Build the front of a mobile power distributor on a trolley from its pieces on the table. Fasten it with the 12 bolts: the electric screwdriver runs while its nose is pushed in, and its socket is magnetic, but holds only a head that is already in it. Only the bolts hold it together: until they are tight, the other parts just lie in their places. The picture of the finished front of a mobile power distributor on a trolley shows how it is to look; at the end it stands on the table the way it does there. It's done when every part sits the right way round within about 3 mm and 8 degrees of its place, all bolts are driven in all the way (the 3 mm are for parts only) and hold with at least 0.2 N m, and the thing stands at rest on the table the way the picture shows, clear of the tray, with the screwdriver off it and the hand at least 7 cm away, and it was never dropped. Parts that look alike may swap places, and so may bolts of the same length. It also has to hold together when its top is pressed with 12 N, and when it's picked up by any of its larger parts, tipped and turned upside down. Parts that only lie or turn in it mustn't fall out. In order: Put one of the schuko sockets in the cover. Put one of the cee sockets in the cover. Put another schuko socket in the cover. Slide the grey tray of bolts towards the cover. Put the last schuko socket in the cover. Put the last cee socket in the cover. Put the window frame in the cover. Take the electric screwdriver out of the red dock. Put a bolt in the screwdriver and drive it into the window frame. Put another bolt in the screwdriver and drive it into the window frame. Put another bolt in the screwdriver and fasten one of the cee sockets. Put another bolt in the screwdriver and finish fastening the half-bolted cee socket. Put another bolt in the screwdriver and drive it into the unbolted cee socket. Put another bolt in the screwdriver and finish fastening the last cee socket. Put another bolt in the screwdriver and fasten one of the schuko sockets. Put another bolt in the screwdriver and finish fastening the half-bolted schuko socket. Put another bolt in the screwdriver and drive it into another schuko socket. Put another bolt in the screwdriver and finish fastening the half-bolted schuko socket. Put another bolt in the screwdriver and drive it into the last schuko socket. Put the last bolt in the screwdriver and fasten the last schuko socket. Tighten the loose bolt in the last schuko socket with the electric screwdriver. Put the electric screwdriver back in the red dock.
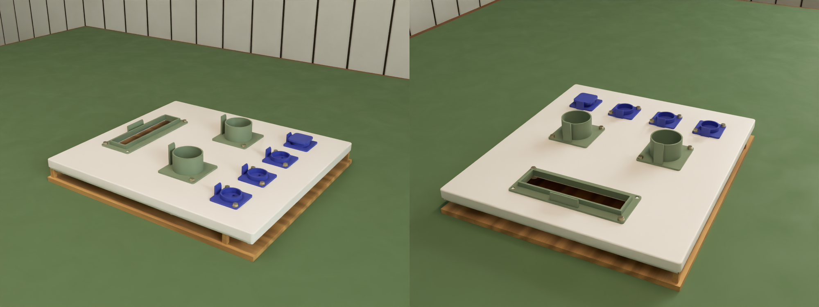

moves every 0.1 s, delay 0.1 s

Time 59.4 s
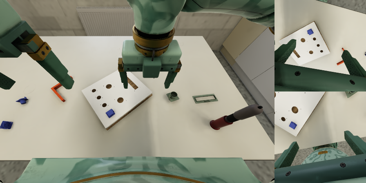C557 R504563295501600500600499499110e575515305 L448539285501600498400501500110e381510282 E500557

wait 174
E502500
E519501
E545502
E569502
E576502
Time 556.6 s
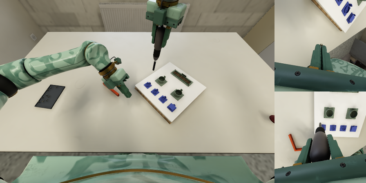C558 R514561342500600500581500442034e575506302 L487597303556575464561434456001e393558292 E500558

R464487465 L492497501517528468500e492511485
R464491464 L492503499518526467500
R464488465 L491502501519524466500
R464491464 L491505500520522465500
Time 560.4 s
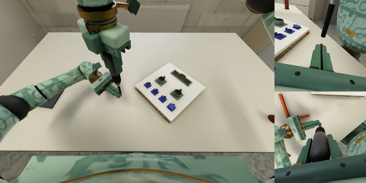C558 R478560309500600499581500442034e552505304 L477605308581517443443499418001e393575282 E500558

R499502499
R498503500
R498504500
R498504500
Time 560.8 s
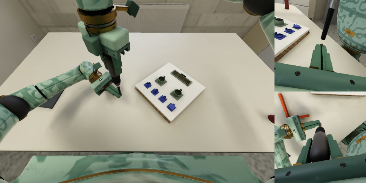C558 R478562309500600499581500442034e551507304 L477605308581517443443499418001e393575282 E500558

R498504500
R499503500
R499502500
R500501500
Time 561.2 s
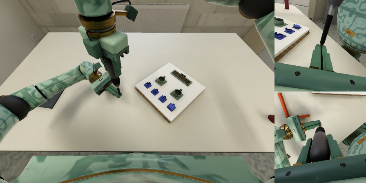C558 R477564309500600499581500442034e550508305 L477605308581517443443499418001e393575282 E500558

R500501500
R500502499
R499502499
R499502498
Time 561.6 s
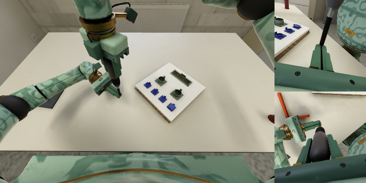C558 R477565309500600499581499442034e550508305 L477605308581517443443499418001e393575282 E500558

R500503498
R501503499 L501497499500500499500
hold
R500502500 L500497500
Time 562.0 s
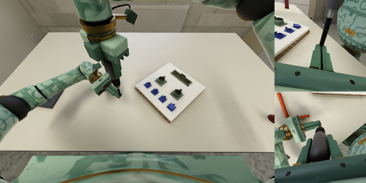C558 R477565309500600499581500442034e550509305 L477605308581517443443499418001e393575282 E500558

hold
hold
R500500499500500500500
R500498499
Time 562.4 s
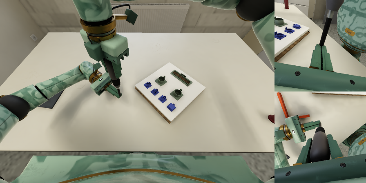C558 R477565309500600499581499442034e550508305 L477605308581517443442499418001e393575282 E500558

R500497499
hold
hold
hold
hold
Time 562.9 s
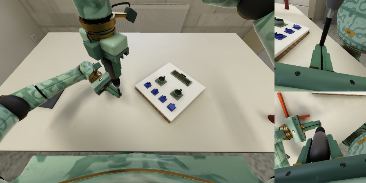C558 R477564309500600499581500442034e550508305 L477605308581517443443499418001e393575282 E500558

R500499499
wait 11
L500500499500500500520
hold
hold
hold
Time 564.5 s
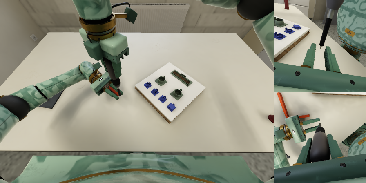C558 R477565309500600499581500442034e550508305 L477605308581517443443499418021e393575282 E500558

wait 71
R500498499
R500495499
R501492500
R503489501
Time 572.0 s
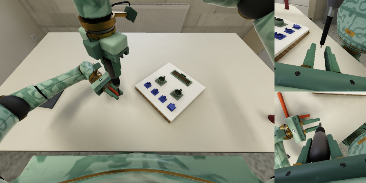C558 R477563309500600499581500442034e550507305 L477605308581517443443499418021e393575282 E500558

R506489504 L500499501
R513493509 L498499504501499502500
R522497515 L498499509501497504493
R530500522 L504500516502492508500
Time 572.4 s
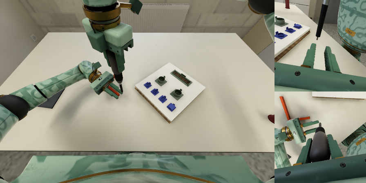C558 R483561313500600499581500442034e556506304 L476605310581519445444498417020e393574283 E500558

R536502527 L513502522503487513500
R540503529 L523505527504480517500
R542502530 L531508531505475519500
R542502530 L534509533506471518500
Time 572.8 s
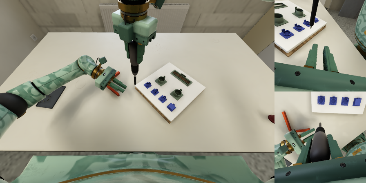C558 R499562326500600499581500442034e569507304 L484607321586541469470493405014e393572284 E500558

R541504530 L534511533506469515500
R539509530 L529516528505472510500
R536515528 L522518522505478506500
R530520524 L514519514504485503500
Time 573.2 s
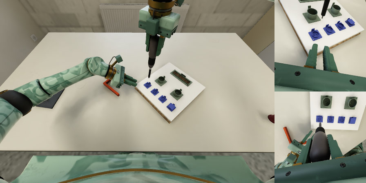C558 R516567339500600499581500442034e580509302 L496613333582556506509498400014e397573287 E500558

R524522518 L508517507502491501500
R516522512 L503514502
R510519507 L501510500
R504515502 L500507499
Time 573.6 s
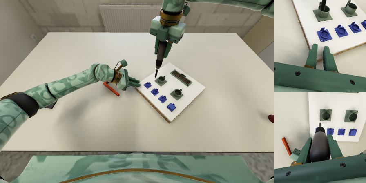C558 R524577345500600499581499442034e584515303 L499620335581557513516500401014e399576286 E500558

R501510499 L500504499
R500505499
L500503499500500501500
hold
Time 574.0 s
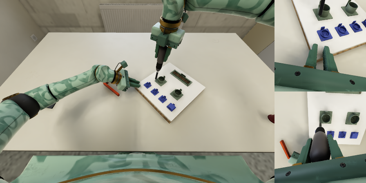C558 R524580345500600499581500442034e584517303 L499620335581557514517500401014e400577286 E500558

L499503499
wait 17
R500499500
R500501500
R500502499
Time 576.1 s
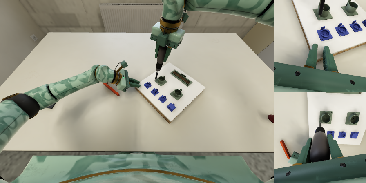C558 R524580345500600499581500442034e584517303 L499620335581557514517500401014e399577286 E500558

R500502499
R500502499
R500502500e500505501
R500501500
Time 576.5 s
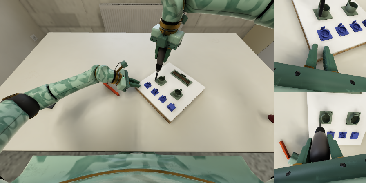C558 R524582345500600499581499442034e584519303 L499620335581557514517500401014e399577286 E500558

R500500500
R500501499
hold
R500501500
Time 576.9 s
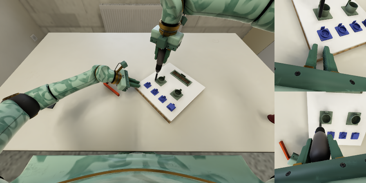C558 R524582345500600499581500442034e585519304 L499620335581557514517500401014e400577286 E500558

R500502499
R500502499
hold
hold
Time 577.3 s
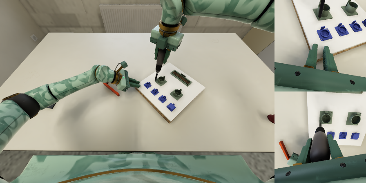C558 R524583345500600500581500442034e585519304 L499620335581557514517500401014e400577286 E500558

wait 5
R500500500
R500499499
R500498499
R500497499
R500497500
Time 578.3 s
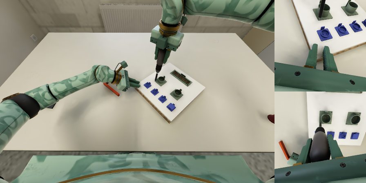C558 R524582345500600499581499442034e585519304 L499620335581557514517500401014e400577286 E500558

hold
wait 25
R500499500500500499500
R500500501
R500500501
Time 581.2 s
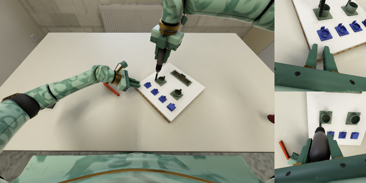C558 R524582345501600499581499442034e584519304 L499620335581557514517500401014e400577286 E500558

R501500500
R501500500
R500500500
hold
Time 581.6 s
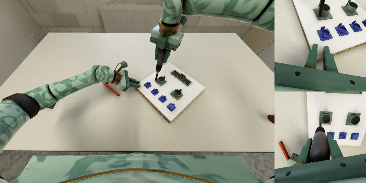C558 R524583345501600499581499442034e584519304 L499620335581557514517500401014e400577286 E500558

R500500499
hold
hold
R501499500
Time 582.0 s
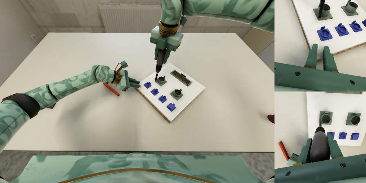C558 R524583345501600499581499442034e584519304 L499620335581557514517500401014e400577286 E500558

hold
R500499501500500499500
hold
R499499500
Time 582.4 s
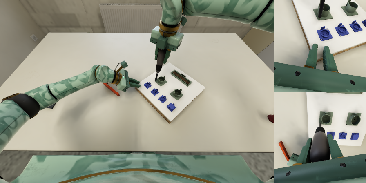C558 R524583346501600499581499442034e584519304 L499620335581557514517500401014e400577286 E500558

R500499499
hold
R501499499
hold
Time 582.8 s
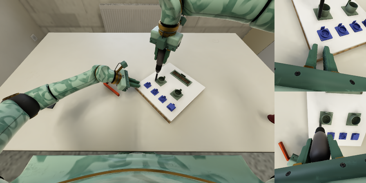C558 R524583346501600499581499442034e584519304 L499620335581557514517500401014e400577286 E500558

hold
R500499499
hold
hold
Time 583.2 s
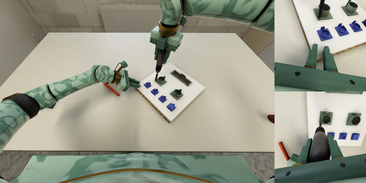C558 R524583345501600499581499442034e584519304 L499620335581557514517500401014e400577286 E500558

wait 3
R500500499
R500501499
R500502500
R501503500
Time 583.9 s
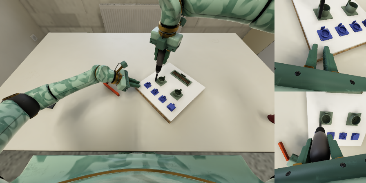C558 R524584345501600499581499442034e584520304 L499620335581557514517500401014e400577286 E500558

R501505500
R500506500
R500505499
hold
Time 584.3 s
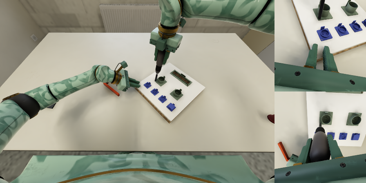C558 R524585345501600499581499442034e584520304 L499620336581557514517500401014e400577286 E500558

R501503499
R502503499
hold
R501503500
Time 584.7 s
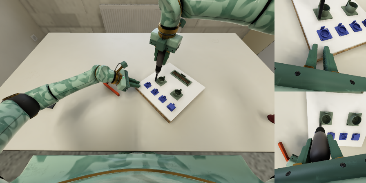C558 R524585345501600500581499442034e585520304 L499620335581557514517500401014e400577286 E500558

R501503501
R500503501
R500503500
hold
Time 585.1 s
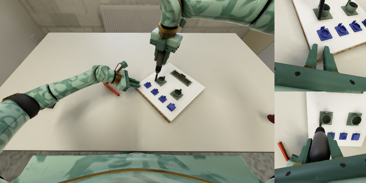C558 R524585345501600499581499442034e584520304 L499620335581557514517500401014e400577286 E500558

hold
hold
R501502499
R501500499
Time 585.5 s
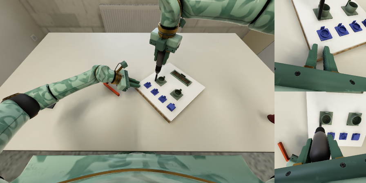C558 R524585345501600499581499442034e584520304 L499620335581557514517500401014e400577286 E500558

R501499500
hold
hold
hold
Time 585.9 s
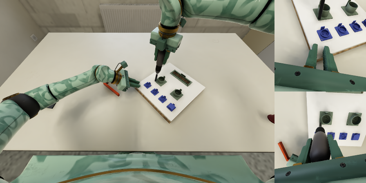C558 R524584345501600499581499442034e584520304 L499620335581557514517500401014e400577286 E500558

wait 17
R500502499 L500504500
R500503499 L500505500
R500504500
L499506499
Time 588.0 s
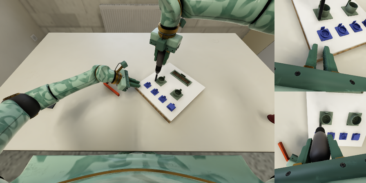C558 R524585345501600500581499442034e584520304 L499620336581556514517500401014e400577286 E500558

R501503500
R501504500
L500507500
hold
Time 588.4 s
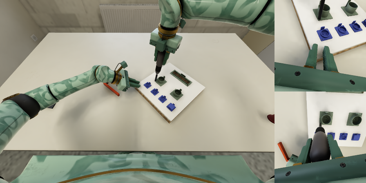C558 R524585345501600500581499442034e584521304 L499620336582556514517500401014e400577286 E500558

R500504500
hold
R501504500 L499506499
R501504500
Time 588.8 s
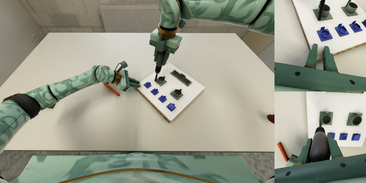C558 R524585345501600500581499442034e584521304 L499620336582556514517500401014e400577286 E500558

hold
L499507500
R500504500
hold
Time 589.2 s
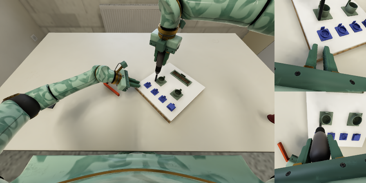C558 R524586345501600500581499442034e584521304 L499620336582556514517500401014e400577286 E500558

R501504500
R501504500
hold
hold
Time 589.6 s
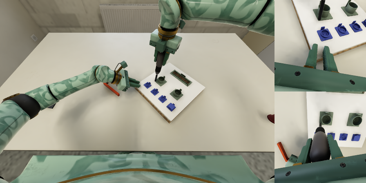C558 R524586345501600500582499442034e584521304 L499620336582556514517500401014e400577286 E500558

hold
hold
Re498493500
hold
hold
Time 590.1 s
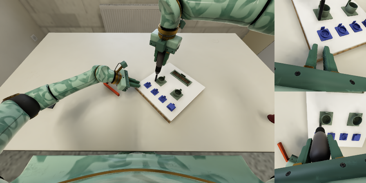C558 R524585345501600500581499442034e584518304 L499619335582556514517500401014e399577286 E500558

hold
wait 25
L500506499
hold
hold
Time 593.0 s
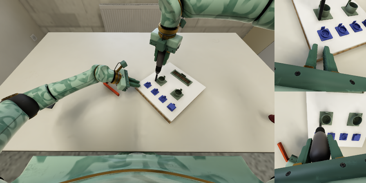C558 R524585345501600500581499442034e584518304 L499619335582556514517500401015e399577286 E500558

hold
hold
hold
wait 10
R501503500
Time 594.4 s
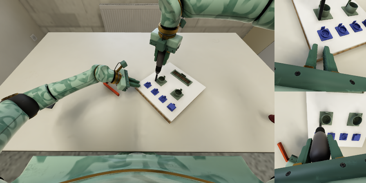C558 R524585345501600500581499442034e584518304 L499619335582556514517500401015e399577286 E500558

R500500500
R500497500
R500495500
R501492500 L499505499
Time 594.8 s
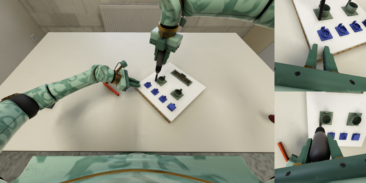C558 R524584345501600500581499442034e584517303 L499619335582556514517500401014e399577286 E500558

R501489500 L497502498
R500489499 L493497497499499502500
R499492499 L488490498498498501496
R500494499 L481482498493495501500
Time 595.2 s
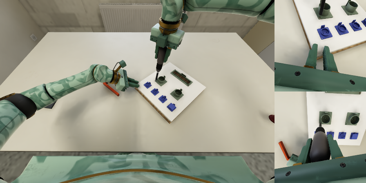C558 R524580344502600499581498442034e583515303 L496617334581557514518499402010e396575285 E500558

L474478498486490502500
L467475499479484503500
L461475501473478504500
L458478502469473504500
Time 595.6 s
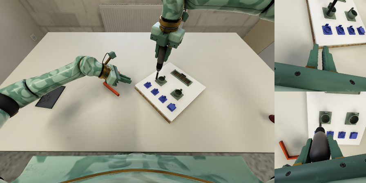C558 R524579344501600499581498442034e584514303 L483606333575565515541473413010e387567283 E500558

L456483501467470504500
L455490501467469505500
L455495502468468505500
R500499500 L454499502470466505500
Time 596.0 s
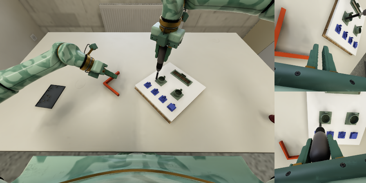C558 R524579344501600499581498442034e584514303 L465600333564576513574445461010e380559279 E500558

L453501502471464506500
L453502502472463506500
L454502502474463506500
L454502503476462507500
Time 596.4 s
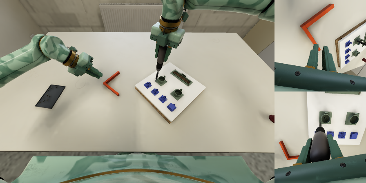C558 R524579345501600499581498442034e583514303 L447599335550586511581449528010e374554274 E500558

L454501503477461507500
L454501503479460507500
L454501502480460508500
L454500502482459508500
